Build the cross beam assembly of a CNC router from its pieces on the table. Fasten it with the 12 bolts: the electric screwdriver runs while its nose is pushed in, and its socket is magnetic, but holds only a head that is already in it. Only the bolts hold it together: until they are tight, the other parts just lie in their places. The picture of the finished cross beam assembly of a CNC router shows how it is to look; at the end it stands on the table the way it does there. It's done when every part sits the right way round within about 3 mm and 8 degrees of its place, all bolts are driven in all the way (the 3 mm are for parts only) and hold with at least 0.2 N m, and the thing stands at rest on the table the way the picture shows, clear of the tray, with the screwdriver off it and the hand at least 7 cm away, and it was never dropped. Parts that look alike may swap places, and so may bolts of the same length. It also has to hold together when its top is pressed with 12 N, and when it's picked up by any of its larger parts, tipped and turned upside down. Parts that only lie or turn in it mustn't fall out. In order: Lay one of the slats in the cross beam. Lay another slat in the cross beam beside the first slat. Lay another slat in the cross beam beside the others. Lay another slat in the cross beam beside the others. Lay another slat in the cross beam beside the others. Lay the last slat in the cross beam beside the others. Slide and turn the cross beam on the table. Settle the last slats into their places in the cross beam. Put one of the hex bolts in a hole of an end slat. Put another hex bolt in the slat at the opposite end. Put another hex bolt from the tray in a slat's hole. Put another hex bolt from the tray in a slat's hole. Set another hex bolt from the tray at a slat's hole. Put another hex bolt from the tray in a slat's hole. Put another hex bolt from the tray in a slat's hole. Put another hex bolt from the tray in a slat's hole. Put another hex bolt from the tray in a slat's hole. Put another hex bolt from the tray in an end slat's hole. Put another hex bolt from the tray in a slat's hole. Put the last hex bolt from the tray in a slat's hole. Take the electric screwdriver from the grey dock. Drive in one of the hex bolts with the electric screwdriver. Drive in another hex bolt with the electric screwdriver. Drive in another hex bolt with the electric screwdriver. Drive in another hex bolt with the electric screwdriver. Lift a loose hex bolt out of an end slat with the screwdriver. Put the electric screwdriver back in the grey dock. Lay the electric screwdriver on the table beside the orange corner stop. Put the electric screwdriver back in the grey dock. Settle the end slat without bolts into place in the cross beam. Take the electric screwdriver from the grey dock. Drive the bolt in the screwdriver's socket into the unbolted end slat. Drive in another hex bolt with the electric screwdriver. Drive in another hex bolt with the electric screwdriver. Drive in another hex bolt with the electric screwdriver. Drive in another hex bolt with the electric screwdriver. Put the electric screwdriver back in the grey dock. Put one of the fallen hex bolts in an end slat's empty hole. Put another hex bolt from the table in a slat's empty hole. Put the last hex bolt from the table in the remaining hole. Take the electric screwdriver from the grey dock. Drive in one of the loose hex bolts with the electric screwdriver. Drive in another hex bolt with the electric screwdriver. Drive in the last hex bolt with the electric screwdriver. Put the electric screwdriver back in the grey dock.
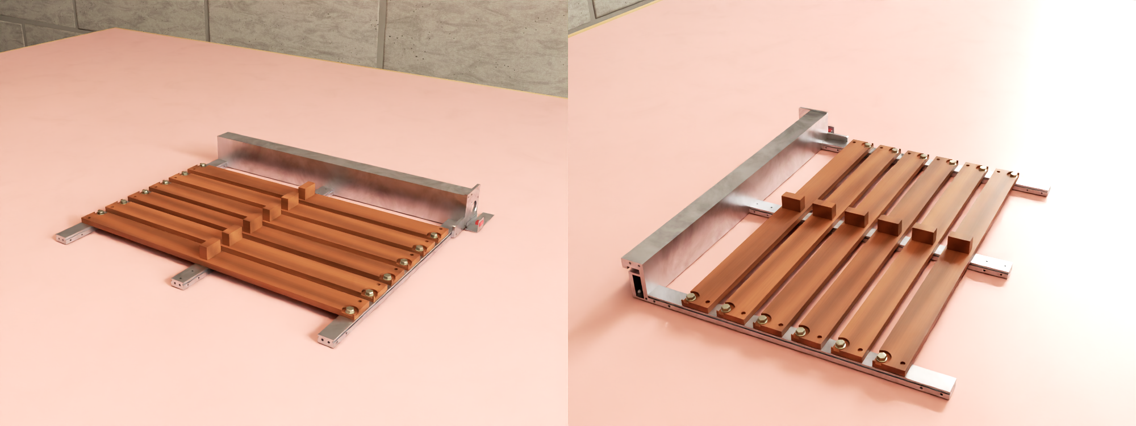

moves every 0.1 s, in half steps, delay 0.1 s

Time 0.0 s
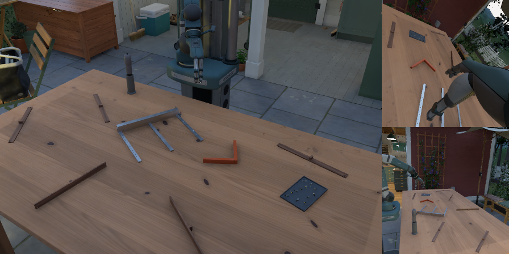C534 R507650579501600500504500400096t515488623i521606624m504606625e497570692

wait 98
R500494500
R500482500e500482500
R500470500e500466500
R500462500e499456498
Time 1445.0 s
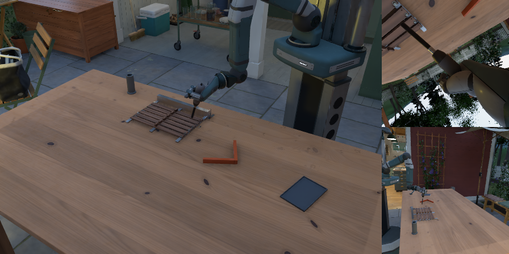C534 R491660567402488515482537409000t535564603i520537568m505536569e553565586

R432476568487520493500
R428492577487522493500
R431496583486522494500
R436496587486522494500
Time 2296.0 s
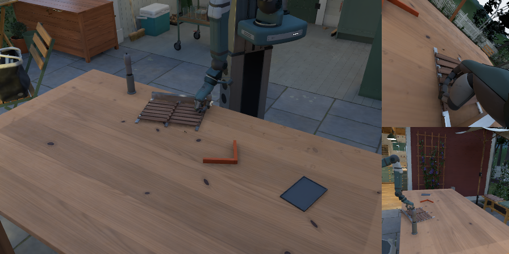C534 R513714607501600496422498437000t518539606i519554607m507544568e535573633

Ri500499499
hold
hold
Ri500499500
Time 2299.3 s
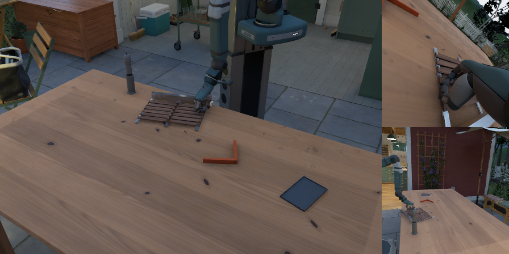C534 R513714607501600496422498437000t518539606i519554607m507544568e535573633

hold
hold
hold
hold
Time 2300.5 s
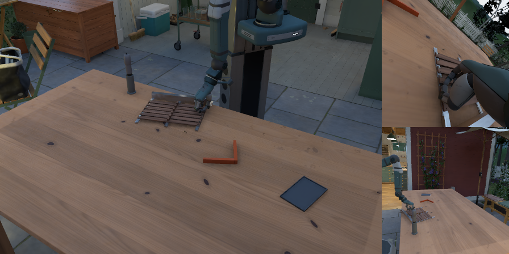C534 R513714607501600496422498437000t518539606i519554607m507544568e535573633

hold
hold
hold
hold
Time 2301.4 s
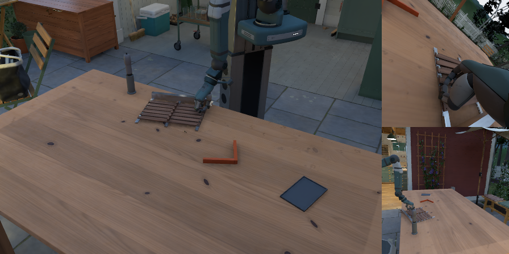C534 R513714607501600496422498437000t518539606i519554607m507544568e535573633

hold
hold
hold
hold
hold
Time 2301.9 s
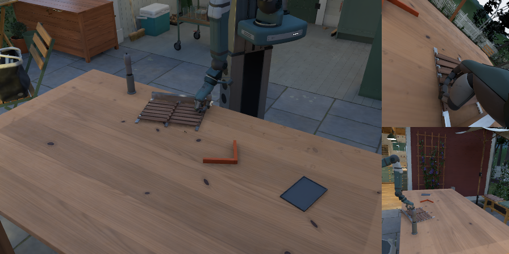C534 R513714607501600496422498437000t518539606i519554607m507544568e535573633

hold
hold
hold
hold
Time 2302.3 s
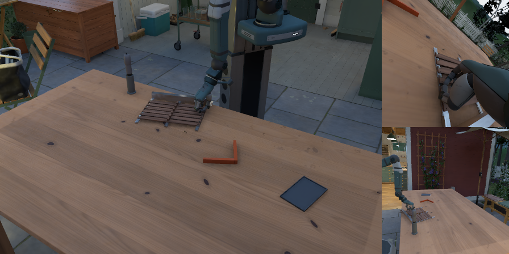C534 R513714607501600496422498437000t518539606i519554607m507544568e535573633

hold
Rt501502500
hold
hold
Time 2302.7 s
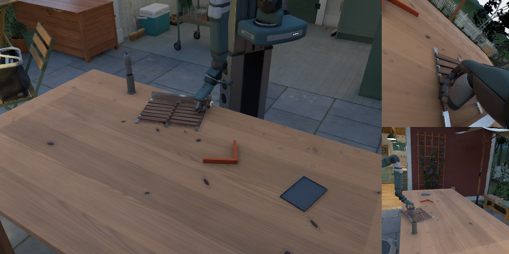C534 R513714607501600496422498437000t518539606i519554607m507544568e535573633

hold
hold
hold
Rt500502499
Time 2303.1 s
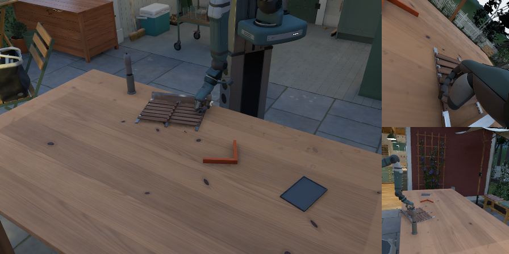C534 R513714607501600496422498437000t518539606i519554607m507544568e535573633

hold
hold
hold
hold
hold
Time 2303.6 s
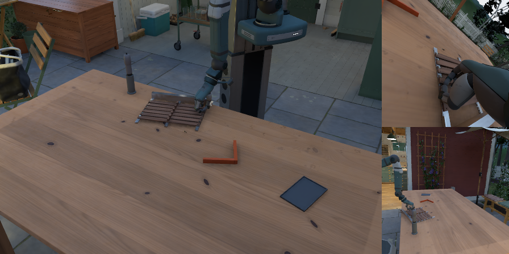C534 R513714607501600496422498437000t518540606i519554607m507544568e535573633

hold
hold
hold
hold
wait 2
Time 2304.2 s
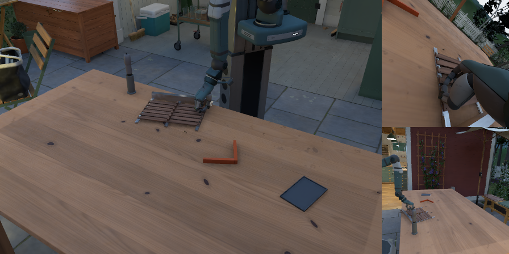C534 R513714607501600496422498437000t518540606i519554607m507544568e535573633

hold
hold
hold
hold
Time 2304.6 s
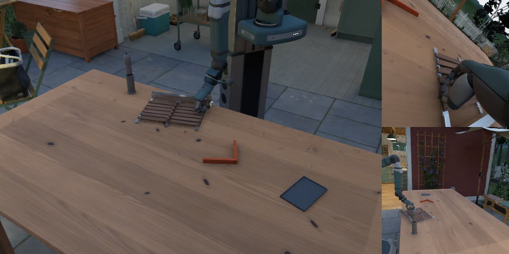C534 R513714607501600496422498437000t518540606i519554607m507544568e535573633

hold
hold
hold
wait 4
Rt501502498
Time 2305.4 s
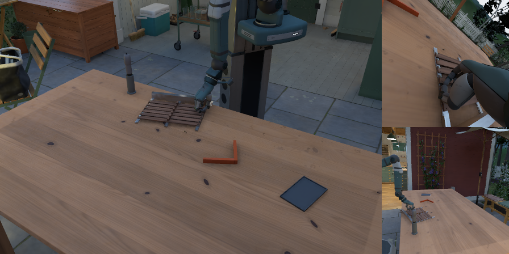C534 R513714607501600496422498437000t518540606i519554607m507544568e535573633

hold
hold
Rt500502499
hold
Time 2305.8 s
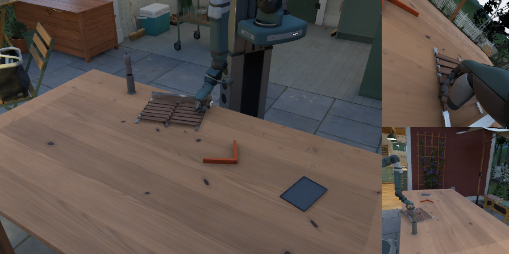C534 R513714607501600496422498437000t519539606i519554607m507544568e535573633

hold
hold
hold
hold
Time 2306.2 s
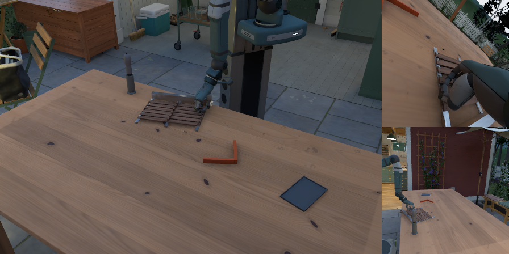C534 R513714607501600496422498437000t518540606i519554607m507544568e535573633

hold
hold
hold
hold
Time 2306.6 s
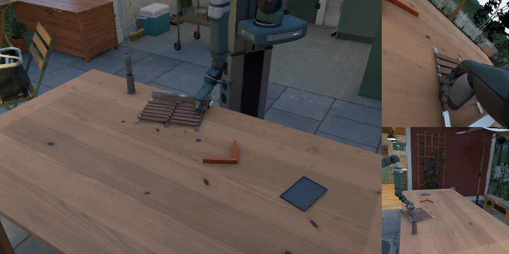C534 R513714607501600496422498437000t518540606i519554607m507544568e535573633

hold
R498500501
R499500503
R499500503
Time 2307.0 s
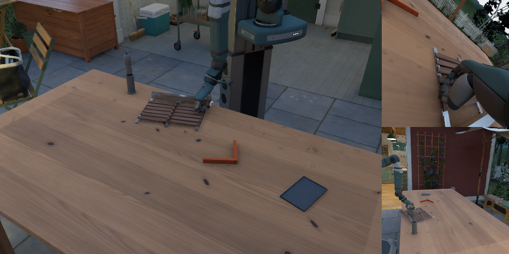C534 R513713608501600496422498437000t518540606i519554607m507544568e535573633

R499500503
hold
R498502501
hold
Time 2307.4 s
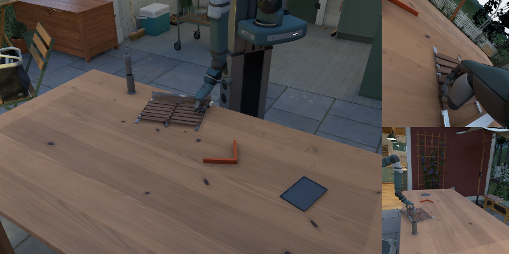C534 R512713608500600496422498437000t518540606i519554607m507544568e535573633

R500500500
R500500500500500500500
hold
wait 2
Rt500501500
